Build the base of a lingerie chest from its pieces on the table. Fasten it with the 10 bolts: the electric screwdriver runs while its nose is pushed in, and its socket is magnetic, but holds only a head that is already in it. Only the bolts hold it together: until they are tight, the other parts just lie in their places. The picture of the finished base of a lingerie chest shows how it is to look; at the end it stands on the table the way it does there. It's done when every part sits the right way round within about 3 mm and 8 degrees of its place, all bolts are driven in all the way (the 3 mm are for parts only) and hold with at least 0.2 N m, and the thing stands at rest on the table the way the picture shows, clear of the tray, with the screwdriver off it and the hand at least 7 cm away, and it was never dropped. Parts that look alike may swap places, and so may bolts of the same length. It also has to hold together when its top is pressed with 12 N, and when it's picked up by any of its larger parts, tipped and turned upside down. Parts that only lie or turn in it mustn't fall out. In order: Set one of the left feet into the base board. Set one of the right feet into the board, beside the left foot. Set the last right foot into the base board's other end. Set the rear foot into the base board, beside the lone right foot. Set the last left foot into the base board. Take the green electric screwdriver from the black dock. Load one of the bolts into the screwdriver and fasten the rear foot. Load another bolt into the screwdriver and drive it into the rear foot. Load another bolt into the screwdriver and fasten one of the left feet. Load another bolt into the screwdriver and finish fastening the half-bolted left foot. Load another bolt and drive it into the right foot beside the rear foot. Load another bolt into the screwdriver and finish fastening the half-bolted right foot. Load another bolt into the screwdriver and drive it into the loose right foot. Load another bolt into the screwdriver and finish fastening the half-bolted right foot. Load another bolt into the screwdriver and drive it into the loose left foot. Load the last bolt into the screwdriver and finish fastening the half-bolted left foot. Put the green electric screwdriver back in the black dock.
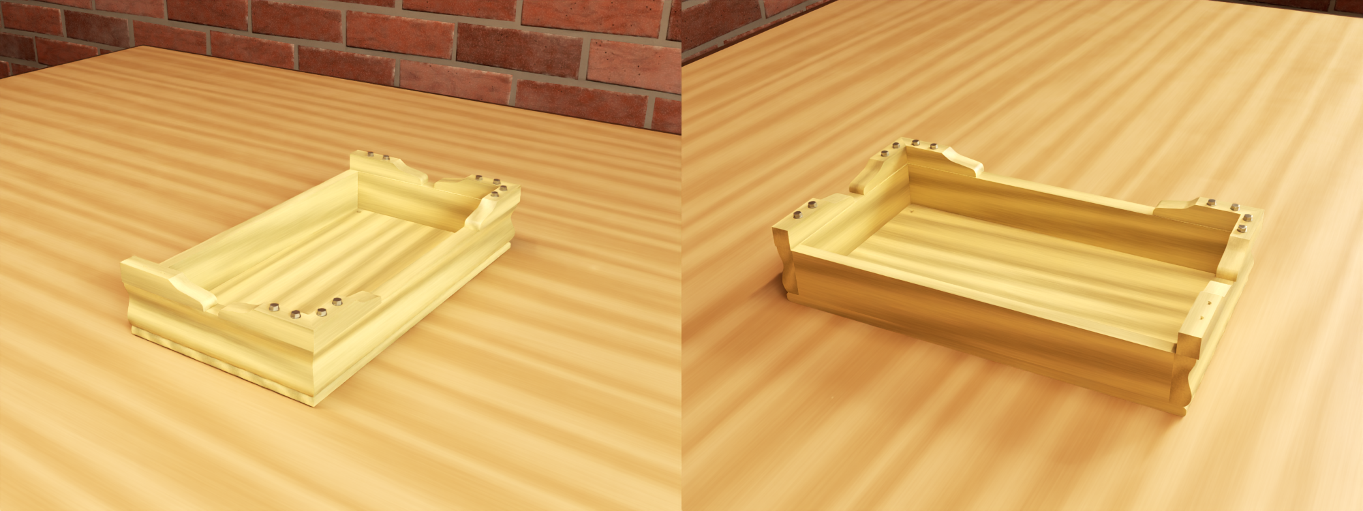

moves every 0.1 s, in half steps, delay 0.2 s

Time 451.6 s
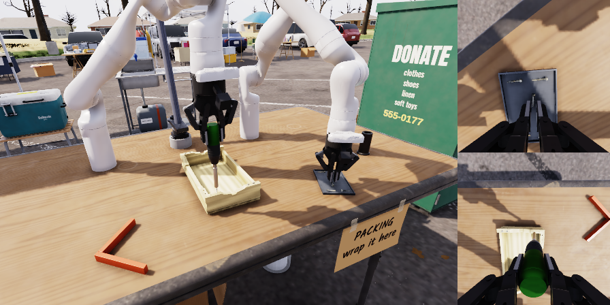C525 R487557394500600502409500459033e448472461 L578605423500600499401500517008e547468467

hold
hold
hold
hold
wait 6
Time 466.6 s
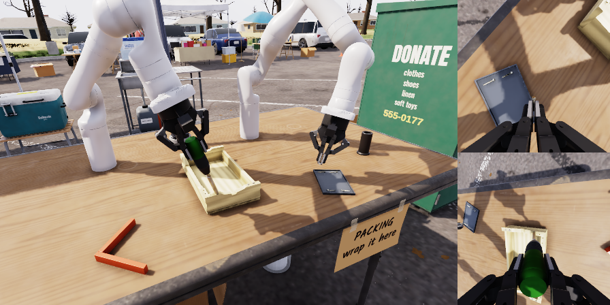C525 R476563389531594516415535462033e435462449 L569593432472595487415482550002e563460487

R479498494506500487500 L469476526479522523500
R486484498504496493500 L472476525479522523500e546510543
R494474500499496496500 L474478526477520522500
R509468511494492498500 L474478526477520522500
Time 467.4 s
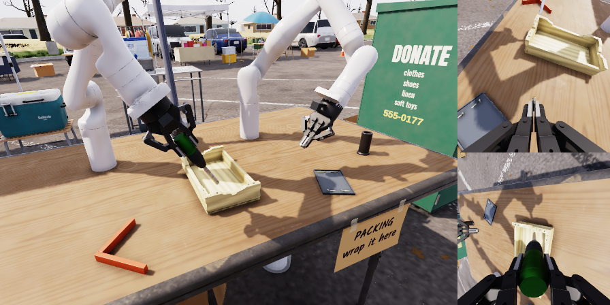C525 R472560389544587523423550460033e427458443 L558583442442577474440481578002e582462508

R575460570482470497500 L473476528473516519500
R575462572485470495500e497490553 L476476524474514517500
R573462570485470495500 L479480521477512516500
R573464570485468495500 L483486516481508513500
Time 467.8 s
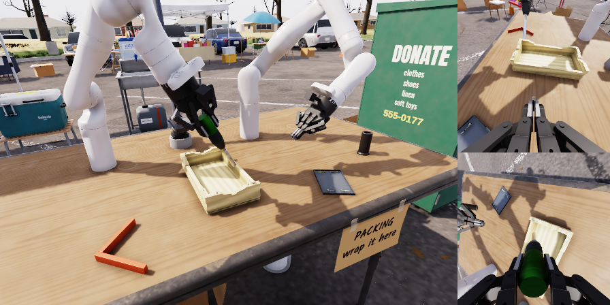C525 R485552402542588522434546440033e426454455 L552578448429563468453490588002e591466517

R573460570485468495500 L489492509487506509500
R575460572485470495500e510504538 L494494505
R575462572485470495500
R573466570487470496500
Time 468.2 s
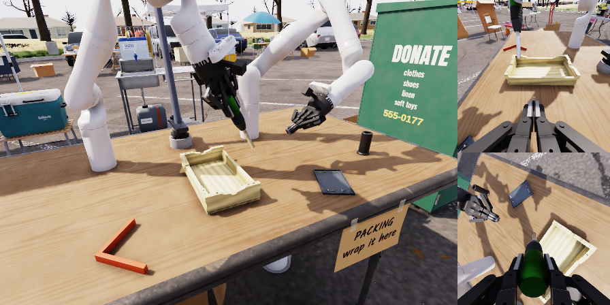C525 R502544419539590520454538420033e426453464 L548574452420549465461501592002e597471523

R573466565487470496500
R567472562487472496500
R559480555488476497500e528520519
R545494538493484496500
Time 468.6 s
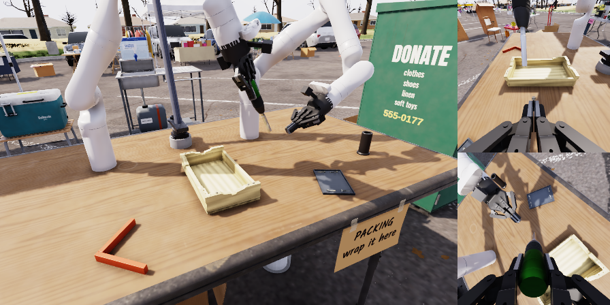C525 R517536434537591519474530408033e430455471 L548573452420549465461501592002e597471523

R532506526497490497500
R519512512499494498500
R510514507
R504510499
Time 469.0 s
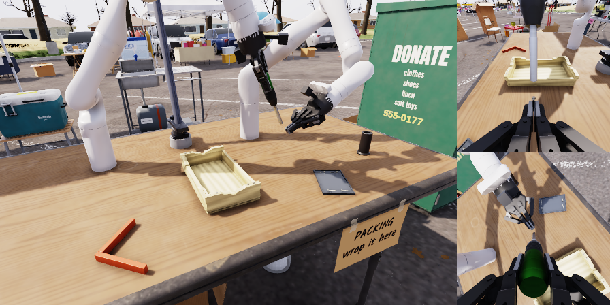C525 R526534442536592518486524404033e435459474 L548573452420549466461501592002e597471523

R502506501
R500502500
hold
hold
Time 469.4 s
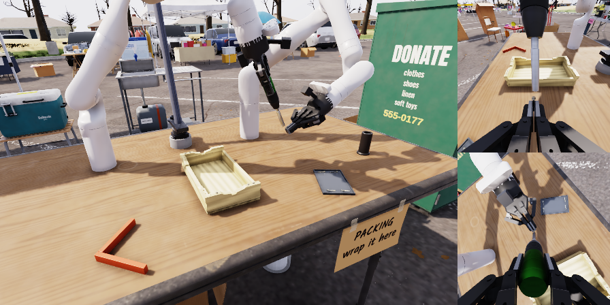C525 R529537444536591519488524404033e436460474 L548574452420549465461501592002e597471523

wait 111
R506500500
R513502500
R513504500
R506504500500500500500
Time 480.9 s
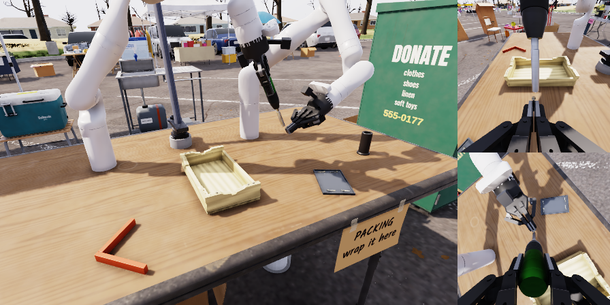C525 R529537444536591518488524404033e436460474 L548573452420549465461501592002e597471523

hold
R502500501
R501500502
R501502502
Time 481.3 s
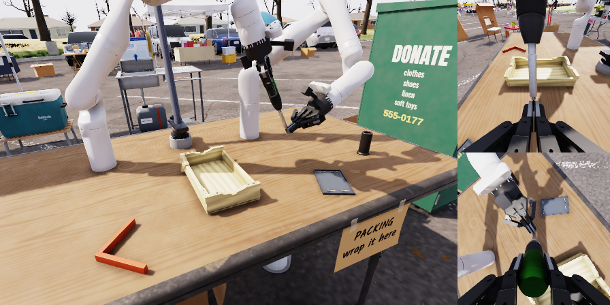C525 R531538444536592518488524404033e438462473 L548574452420549465461501592002e597471523

hold
R500502500502502501500
R500502500507518504500
R500502500515536506500
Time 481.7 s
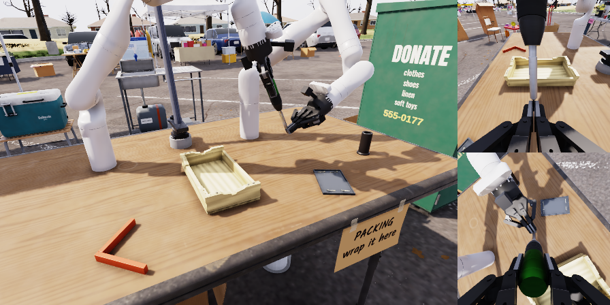C525 R531539444536591518488524404033e438462473 L548574452420549465461501592002e597471523

R500500500520548510500e512512516
R500500500522550511500
R502500501522550511500
R500502500522552511500
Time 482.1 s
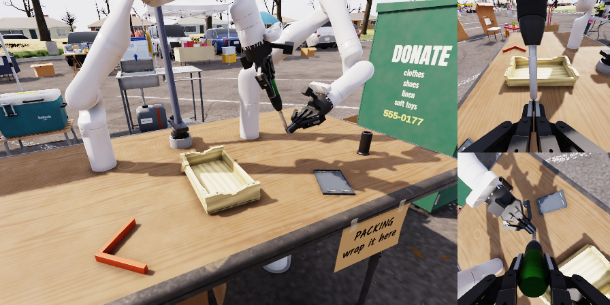C525 R531539444537591519471531409033e439462475 L548574452420549465461501592002e597471523

R499500502522552511500e507508512 L500498500499500502500
R499502502522552511500
R500502500522550511500
R500502500516540509500e511512512
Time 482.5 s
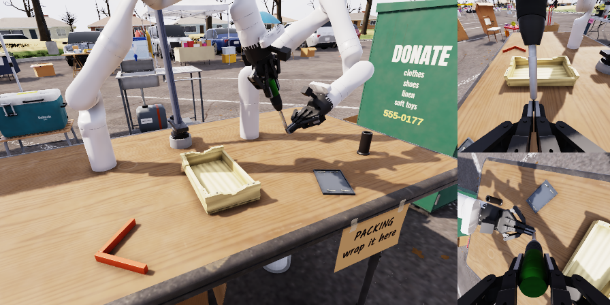C525 R531539444537591520434541437033e440464477 L548574452420549466461501592002e597471523

R500502500509520505500
hold
hold
hold
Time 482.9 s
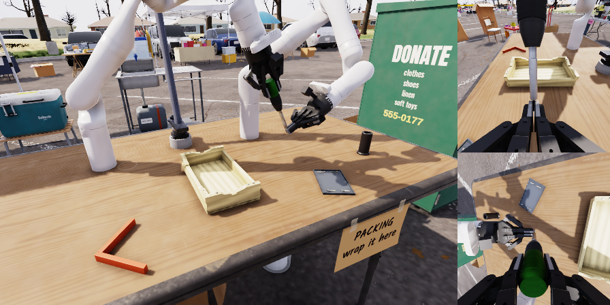C525 R531539444538591520417542463033e441465479 L548574452420548466461501592002e597472523

hold
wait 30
L500500500500500500503
hold
hold
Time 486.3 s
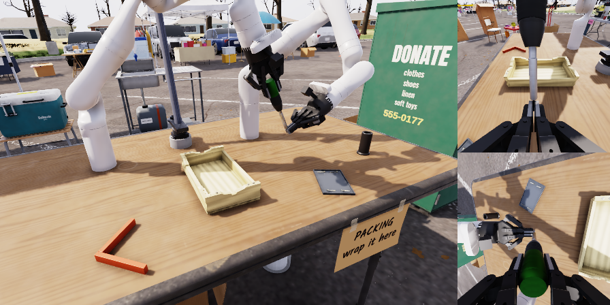C525 R531539444537591520417542463033e441465479 L548574452420548465461501592002e597472523

R494498498 L504498501
R487496494 L510498501501500498500
R476496482500500500500 L518500497500502492500
R465500471497500503500 L525506486501504484500e477480481
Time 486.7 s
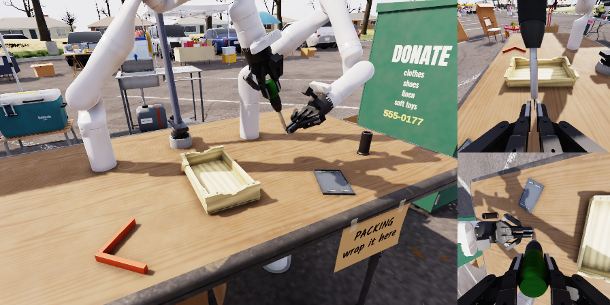C525 R531540444537591520417542463033e442466479 L548573452419548465461501592008e597472523

R451506454495500509500 L529518471502506471500
R442510443494500513500e501500482 L534530456503508461505
R434512428493500517500 L534540441506512452500
R428514420492500519500 L536548434508516446503
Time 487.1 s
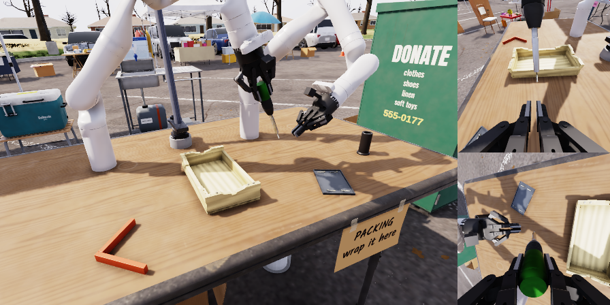C525 R524540438534592518416539462033e439463477 L553575449425558468464505593008e593468520

R426516418492500519500 L537548430510518445500
R428514420492500519500e513512469 L539548430511518443500
R428514418492500521500 L537546430513520443500
R430514419492500521500 L537546432514520444500
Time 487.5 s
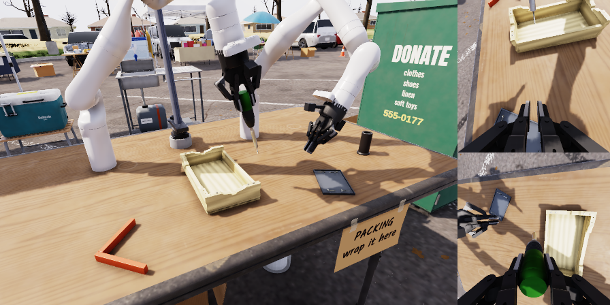C525 R507544419521597512412524460033e440464471 L562586434451585480479510597011e582463504

R430516421492502519500 L536546434515520448500
R432516428491500516500 L530544440515518455504
R440518436492500514500e513516477 L524544453513514462500
R453522449494500513500 L516540467510510472500
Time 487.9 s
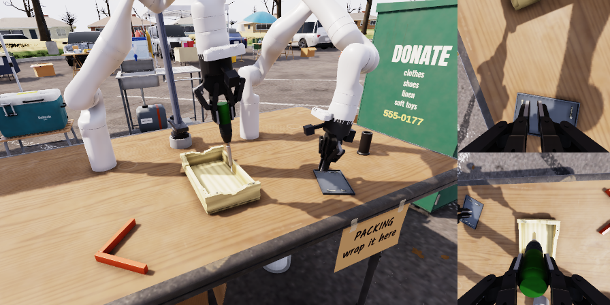C525 R492547402507600507409509460033e443467463 L570596420484599495496505600011e566464482

R470526466497500510500 L511538484507506483500
R483522480 L506530495502504492497
R493520496499500502500 L504522501
R496514499 L499514502
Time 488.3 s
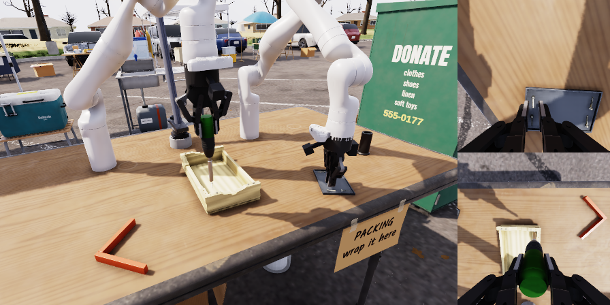C525 R484552393500600503409501459033e446470459 L573603414500600502503498600015e556471468

R502508501
R502504501
hold
hold
